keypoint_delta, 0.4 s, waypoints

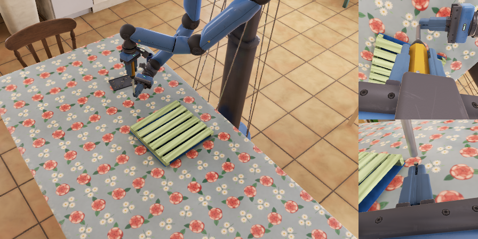R -200 1326 1394, -40 18 -90, -91 0 40, 2. L -208 1153 1380, 0 100 0, 60 0 80, 29. Base. Camera 1414, 2 74 68, 100 -2 0

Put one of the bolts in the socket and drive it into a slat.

R500500500496500502505500498 L503506502483500478517500523 B500500500
